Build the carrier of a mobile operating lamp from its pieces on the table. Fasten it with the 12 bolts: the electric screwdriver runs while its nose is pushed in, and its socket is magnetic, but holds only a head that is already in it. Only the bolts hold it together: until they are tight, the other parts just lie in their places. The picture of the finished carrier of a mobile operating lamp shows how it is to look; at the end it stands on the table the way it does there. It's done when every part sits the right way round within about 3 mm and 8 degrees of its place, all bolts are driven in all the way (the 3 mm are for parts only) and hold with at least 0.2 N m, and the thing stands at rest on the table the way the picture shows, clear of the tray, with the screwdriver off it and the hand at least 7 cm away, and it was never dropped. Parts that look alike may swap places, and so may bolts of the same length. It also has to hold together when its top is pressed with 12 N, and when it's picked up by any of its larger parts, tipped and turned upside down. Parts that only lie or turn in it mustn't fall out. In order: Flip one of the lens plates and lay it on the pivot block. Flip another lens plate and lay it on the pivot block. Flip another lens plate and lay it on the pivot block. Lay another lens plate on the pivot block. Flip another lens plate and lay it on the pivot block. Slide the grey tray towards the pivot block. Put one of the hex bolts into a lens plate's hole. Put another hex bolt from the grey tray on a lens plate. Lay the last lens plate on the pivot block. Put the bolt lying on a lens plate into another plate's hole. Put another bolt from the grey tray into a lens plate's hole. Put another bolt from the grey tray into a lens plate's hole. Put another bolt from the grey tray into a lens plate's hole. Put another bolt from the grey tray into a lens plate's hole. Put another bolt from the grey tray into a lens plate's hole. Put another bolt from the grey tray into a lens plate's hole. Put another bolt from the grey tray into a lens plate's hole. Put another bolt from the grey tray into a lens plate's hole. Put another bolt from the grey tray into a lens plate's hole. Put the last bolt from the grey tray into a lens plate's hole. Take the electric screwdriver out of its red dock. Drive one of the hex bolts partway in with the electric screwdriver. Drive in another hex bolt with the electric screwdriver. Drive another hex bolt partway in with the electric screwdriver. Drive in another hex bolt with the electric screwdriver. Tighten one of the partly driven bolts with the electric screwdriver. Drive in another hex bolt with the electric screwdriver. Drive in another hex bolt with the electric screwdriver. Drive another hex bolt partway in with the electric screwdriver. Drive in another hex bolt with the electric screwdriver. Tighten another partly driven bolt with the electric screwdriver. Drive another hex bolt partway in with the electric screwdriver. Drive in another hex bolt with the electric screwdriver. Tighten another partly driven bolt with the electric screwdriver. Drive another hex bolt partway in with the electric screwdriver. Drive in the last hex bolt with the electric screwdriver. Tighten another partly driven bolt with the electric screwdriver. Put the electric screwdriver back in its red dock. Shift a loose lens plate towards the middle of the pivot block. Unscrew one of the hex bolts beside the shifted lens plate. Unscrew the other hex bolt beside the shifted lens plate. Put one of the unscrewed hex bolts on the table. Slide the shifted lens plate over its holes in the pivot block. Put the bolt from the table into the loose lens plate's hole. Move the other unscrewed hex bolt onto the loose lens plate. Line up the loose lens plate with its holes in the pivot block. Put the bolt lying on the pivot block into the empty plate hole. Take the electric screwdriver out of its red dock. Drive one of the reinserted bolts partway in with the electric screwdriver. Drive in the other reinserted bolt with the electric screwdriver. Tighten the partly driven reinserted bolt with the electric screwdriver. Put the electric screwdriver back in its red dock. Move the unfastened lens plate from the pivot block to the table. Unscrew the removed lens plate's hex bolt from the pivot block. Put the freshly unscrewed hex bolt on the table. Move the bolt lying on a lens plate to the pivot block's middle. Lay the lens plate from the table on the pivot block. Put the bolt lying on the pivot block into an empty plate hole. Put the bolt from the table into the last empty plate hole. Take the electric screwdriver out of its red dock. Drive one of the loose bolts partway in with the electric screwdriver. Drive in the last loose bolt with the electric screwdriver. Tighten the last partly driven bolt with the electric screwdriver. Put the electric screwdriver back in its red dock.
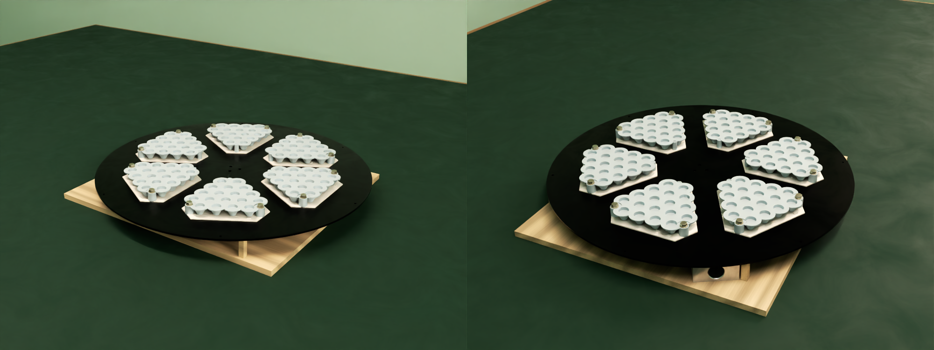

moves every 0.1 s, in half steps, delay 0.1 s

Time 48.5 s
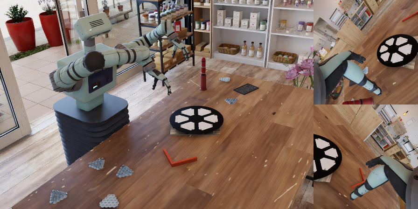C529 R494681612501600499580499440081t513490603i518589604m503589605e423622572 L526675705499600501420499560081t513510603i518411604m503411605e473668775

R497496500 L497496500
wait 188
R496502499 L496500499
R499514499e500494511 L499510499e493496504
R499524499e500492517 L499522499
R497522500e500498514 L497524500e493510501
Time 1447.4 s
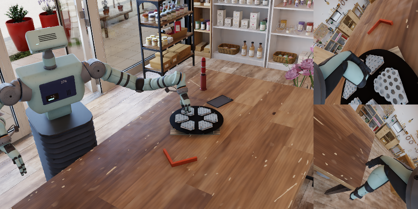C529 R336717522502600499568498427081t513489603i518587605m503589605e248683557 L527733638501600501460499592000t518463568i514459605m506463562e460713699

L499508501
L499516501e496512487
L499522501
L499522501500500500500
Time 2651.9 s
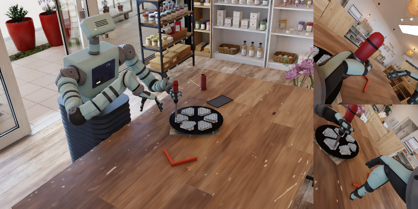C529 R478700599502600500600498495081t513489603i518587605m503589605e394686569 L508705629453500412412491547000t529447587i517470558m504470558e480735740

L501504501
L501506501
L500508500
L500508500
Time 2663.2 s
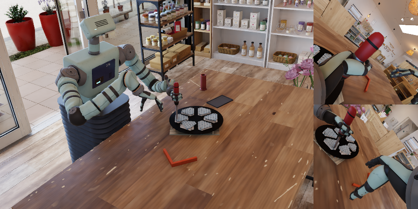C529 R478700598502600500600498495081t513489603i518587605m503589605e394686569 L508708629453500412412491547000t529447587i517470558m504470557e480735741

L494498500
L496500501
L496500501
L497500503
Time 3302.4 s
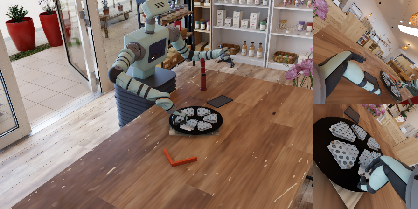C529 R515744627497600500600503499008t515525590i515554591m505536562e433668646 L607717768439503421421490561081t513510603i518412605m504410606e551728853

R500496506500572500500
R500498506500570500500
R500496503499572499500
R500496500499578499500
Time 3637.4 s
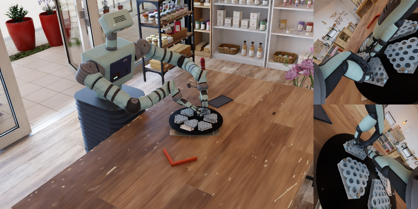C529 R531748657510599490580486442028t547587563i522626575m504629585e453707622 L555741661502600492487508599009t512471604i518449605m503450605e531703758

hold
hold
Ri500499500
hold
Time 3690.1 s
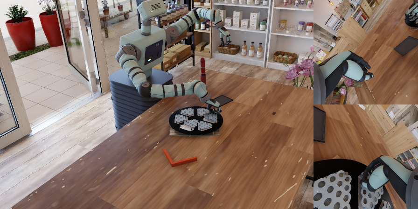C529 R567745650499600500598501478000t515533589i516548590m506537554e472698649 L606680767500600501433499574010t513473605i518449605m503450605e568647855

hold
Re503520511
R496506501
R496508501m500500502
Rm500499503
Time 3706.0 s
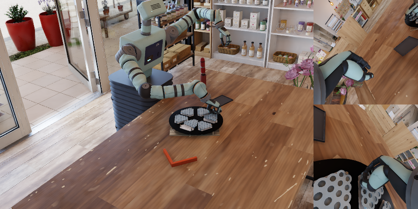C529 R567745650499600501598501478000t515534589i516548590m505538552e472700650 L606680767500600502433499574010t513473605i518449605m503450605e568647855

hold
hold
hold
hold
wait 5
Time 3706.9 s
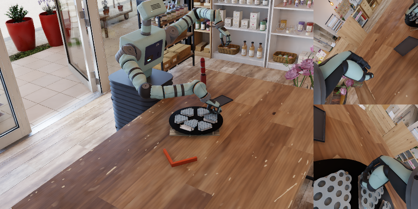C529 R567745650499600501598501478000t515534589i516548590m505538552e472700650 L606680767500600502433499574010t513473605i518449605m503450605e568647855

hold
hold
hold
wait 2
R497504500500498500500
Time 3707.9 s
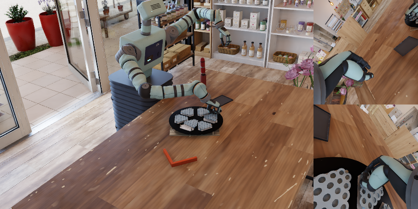C529 R566745649499600500599501488000t516534589i516548590m505538552e471700650 L605680766500600502433499574010t513473605i518449605m503450605e567647855

R499506501499480501500t502517489
R497504500499482501500
R496504501500488500500
hold
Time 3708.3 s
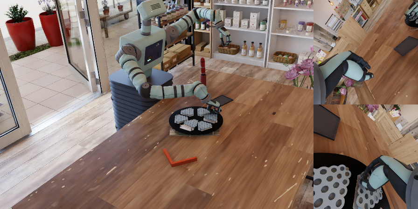C529 R566745649499600500600501500000t515534589i516548590m505538552e472699650 L606680766500600502433499574010t513473605i518449605m503450605e568647855

hold
hold
hold
hold
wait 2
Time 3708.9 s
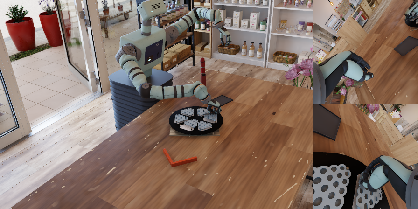C529 R566745649499600500600501500000t514534589i516548590m505538552e472699650 L606680766500600502433499574010t513473605i518449605m503450605e567647855

hold
hold
hold
hold
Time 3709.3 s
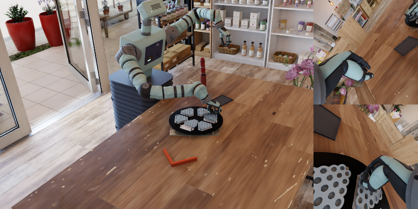C529 R566745649499600500600501500000t514534589i516548590m505538552e472699650 L606680766500600502433499574010t513473605i518449605m503450605e567647855

R497506503501494501500
R497506503501486501500
R497506503499482501500
R497506503499480501500t505517489
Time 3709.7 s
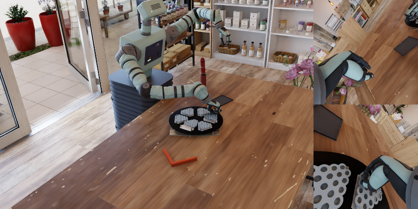C529 R566745649499600500600501507000t513534589i516548590m505538552e473699650 L606680766500600502433499574010t513473605i518449605m503450605e567647855

R496506501500480500500
R496506501500480500500
R494506503500484500500
hold
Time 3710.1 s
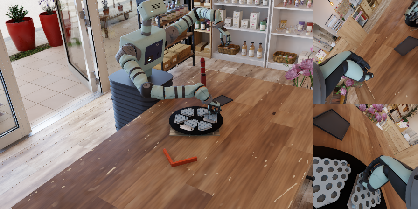C529 R566745649499600500598501521000t515535588i516548589m505538552e474699651 L606680766500600502433499574010t513473605i518449605m503450605e567647855

Rt503515490i503484490
Rt503513492i503486492m500500501
Rt502510494i502489494
Rt502507496i502491496m500499502
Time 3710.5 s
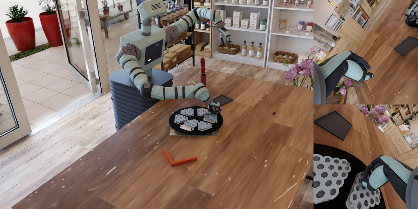C529 R566745648499600500597501523000t515535589i516548589m505538553e474699651 L606680766500600502433499574010t513473605i518449605m503450605e567647855

Rt501504498i501494498m500499502
Rt501501500i500496499m500499503
Rt501500500i498498500m500500503
R496506501m500500503
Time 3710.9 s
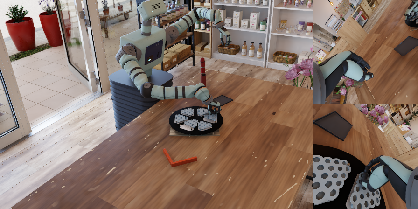C529 R566745649499600500597501523000t515534589i517548589m505537555e474699651 L606680767500600501433499574010t513473605i518449605m503450605e567647855

R496506499499496501500t501500500
R497506497499488501500i500499500m500500502
R497506494500482500500
R497506494500482500500
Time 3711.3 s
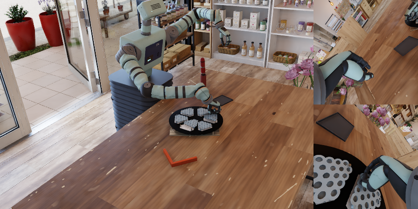C529 R566745649499600500596501529000t516533588i516548589m505537558e475699652 L606680767500600501433499574010t513473605i518449605m503450605e567647855

R497506494500482500500m500500501
R496506496500480500500
R497506497499484501500t500500501i500498500
R497506497499492501500
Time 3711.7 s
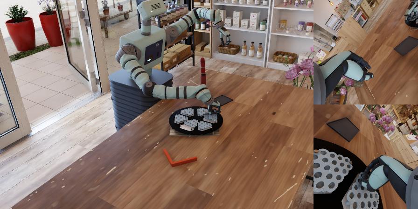C529 R566745649499600500591501542000t516533588i516549589m505537559e478699653 L606680767500600501433499574010t513473605i518449605m503450605e568647855

hold
hold
R496506499500500500500
hold
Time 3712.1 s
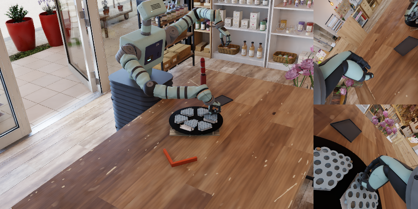C529 R566745649499600499590502544000t516533588i516548589m505537559e479698653 L606680767500600501433499574010t513473605i518449605m503450605e568647855

hold
hold
hold
hold
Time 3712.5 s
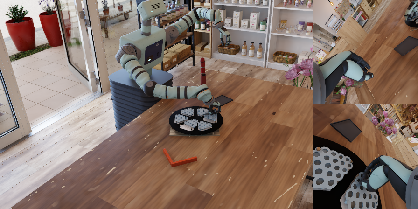C529 R566745649499600499590501544000t516533588i516548589m505537559e478698653 L606680767500600501433499574010t513473605i518449605m503450605e567647855

hold
hold
hold
hold
hold
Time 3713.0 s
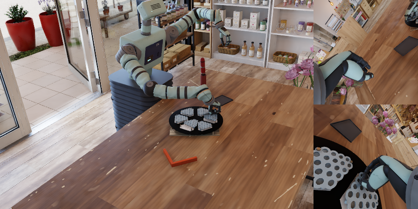C529 R567745649499600499590501544000t516533588i516548589m505537559e478698653 L606680767500600501433499574010t513473605i518449605m503450605e567647855

hold
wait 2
Rt499500502
hold
hold
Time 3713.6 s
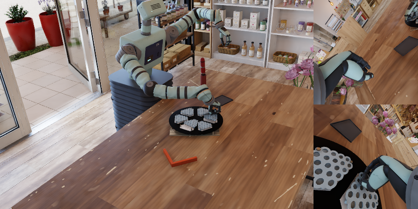C529 R566745649499600499590501544000t515533588i516548589m505537559e478698653 L606680767500600501433499574010t513473605i518449605m503450605e567647855

hold
hold
hold
hold
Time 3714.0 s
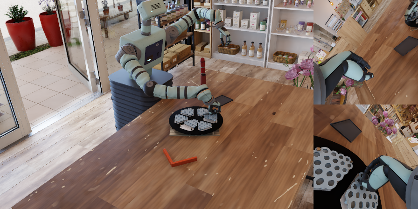C529 R566745649499600499590501544000t515533588i516548589m505537559e478698653 L606680767500600501433499574010t513473605i518449605m503450605e568647855

hold
hold
hold
hold
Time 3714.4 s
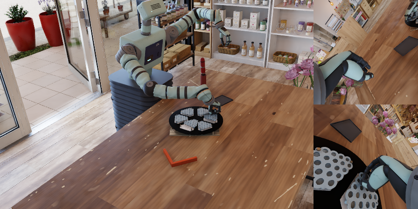C529 R566745649499600499590501544000t515533588i516548589m505537559e478698653 L606680767500600501433499574010t513473605i518449605m503450605e568647855

hold
hold
hold
hold
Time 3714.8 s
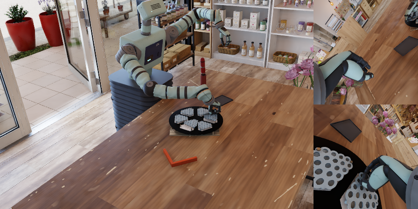C529 R566745649499600499590501544000t515533588i516548589m505537559e478698653 L606680767500600501433499574010t513473605i518449605m503450605e568647855

hold
hold
hold
hold
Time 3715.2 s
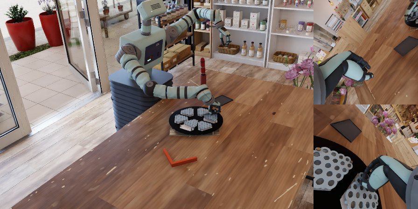C529 R566745649499600499590501544000t515533588i516548589m505537559e478698653 L606680767500600501433499574010t513473605i518449605m503450605e568647855

hold
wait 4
Rt500500501
R496504496t500500501i500499500
Rt500499500i500501500
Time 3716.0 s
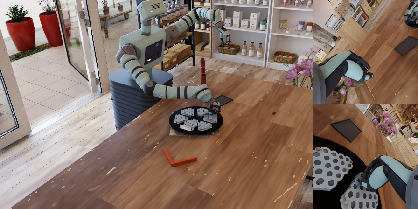C529 R566745649499600499590501544000t515533588i516548589m505537559e479698653 L606680767500600501433499574010t513473605i518449605m503450605e568647855

Rt500498500i500502500
Rt500497500i500503500
Rt500496501
R496500499
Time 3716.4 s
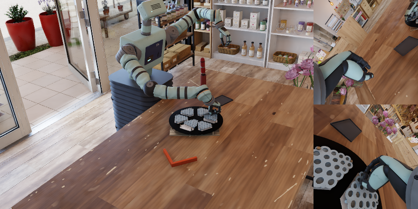C529 R566746648498600499590502544000t515533586i516551589m505537559e478699653 L606680767500600501433499574010t513473605i518449605m503450605e567647855

R496496499t499495503
R496492499t499495503
R496488499500502500500t500495502
R496484499500508500500t500497501
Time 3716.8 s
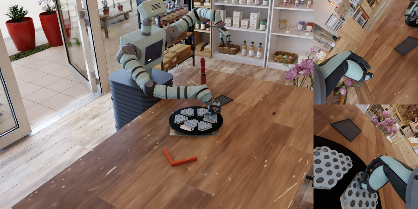C529 R566744648498600499590502543003t515528589i516551589m505537559e478698653 L606680766500600502433499574010t513473605i518449605m503450605e567647855

R497482500501516499500t500498501i499501501m500500501
R497482503501526499500i499502502m500500502
R496482501500532500500t500498501m500500502
R499482501500536500500
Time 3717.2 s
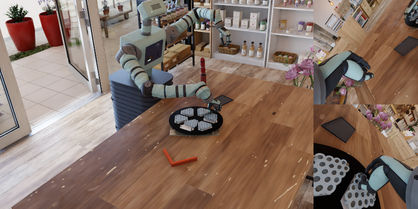C529 R566741648498600500596502526006t515526590i515553591m505537561e474697650 L606680766500600502433499574010t513473605i518449605m503450605e567647855

R499484501500538500500m500500501
R499484501500536500500m500500501
R497484500500534500500
R497484500499532499500
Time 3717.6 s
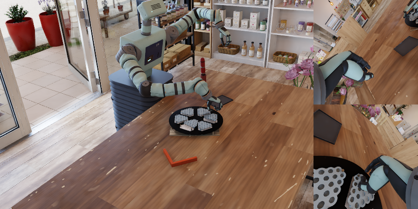C529 R567738649498600500600502498007t515525590i515553591m505537562e472695648 L606680766500600502433499574010t513473605i518449605m503450605e567647855

R499486499499524499500
R497492500500514500500
hold
R497498500500502500500
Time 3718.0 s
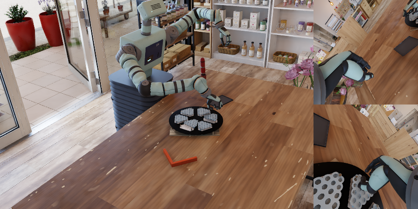C529 R567736649499600500599501486007t515525590i515553591m505537562e472695648 L606680766500600502433499574010t513473605i518449605m503450605e567647855

hold
R499496501
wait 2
R497498500
hold
Rt500498503i499503504m500500503
Rt500490510i498512511m499500513
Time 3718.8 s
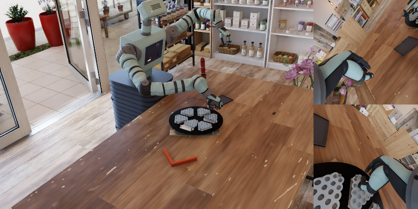C529 R567736649499600500599501486008t515525591i515554592m505537563e472695648 L606680766500600502433499574010t513473605i518449605m503450605e567647855

Rt500477514i500524514m498514533
Rt500470510i501528509m497541539
Rt499474504i502523502m499551529
Rt498485499i504511499
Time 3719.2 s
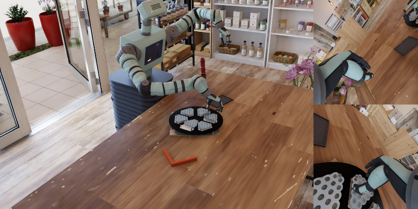C529 R567737649499600500599501486067t515496604i514584605m503569604e472695648 L606680766500600502433499574010t513473605i518449605m503450605e567647855

Rt498493499i503505499m501520501
Rm500508499
Ri501501500
hold
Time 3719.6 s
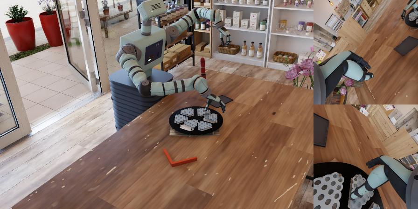C529 R567737649499600500599501486081t512489603i518589604m503590605e472695648 L606680766500600502433499574010t513473605i518449605m503450605e567647855

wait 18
Rt500501500i500499500m500498500
R492494497t500505501i500496501m500495500
R483492494t500505501i500493501m500495500
R470490493500500497500t500508501i500493501m500495500
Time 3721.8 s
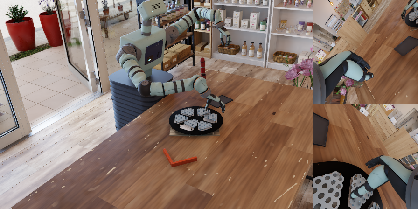C529 R566736648499600500599501486080t513493604i518585605m503586605e470695647 L606680766500600502433499574010t513473605i518449605m503450605e567647855

R461486488500502497500t500507500i500494500m500495500
R456484487500502497500i500496500m500494500
R456482487500502497500t500505500i500496500m500495500
R465488490t500506500i500495500m500495500
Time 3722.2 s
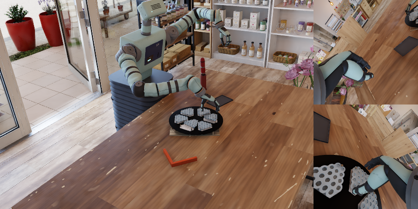C529 R557733645501600500599499484066t513500604i518578605m503580605e461694643 L606680766500600502433499574010t513473605i518449605m503450605e567647855

R477494494501500499500t500506500m500495500
R489500497t500506500i500496500m500495500
R496504499t500505500i500495500m500495500
R497506500t500505500i500495500m500495500
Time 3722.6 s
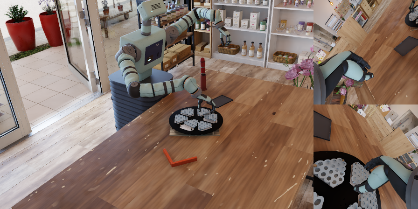C529 R554734644502600500599498484054t513507604i517573605m503574605e458694643 L606680766500600502433499574010t513473605i518449605m503450605e567647855

R497506500t500505500i500495500m500495500
R497508500t500505500i500495500m500495500
R497508500t500504500i500495500m500495500
R499506501t500504500i500495500m500495500
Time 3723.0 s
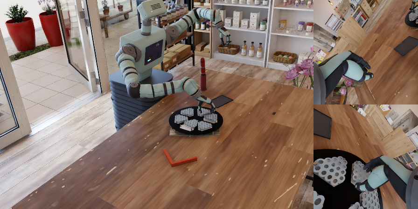C529 R554736644502600500599498484042t513513604i517567605m503568605e457695643 L606680766500600502433499574010t513473605i518449605m503450605e567647855

R497506503t500504500i500495500m500495500
R497504503i500495500m500495500
R499502501t500503500i500495500m500495500
Rt500504500i500495500m500495500
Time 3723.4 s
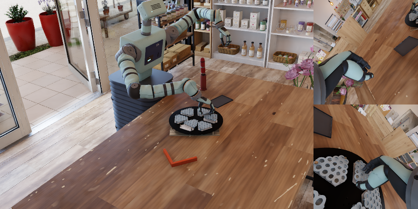C529 R554737644502600500599498484032t513516604i517561605m503562605e457696643 L606680766500600502433499574010t513473605i518449605m503450605e567647855

Ri500495500m500495500
Rt500504500i500495500m500495500
Rt500504500i500495500m500495500
Rt500504500i500494500m500495500
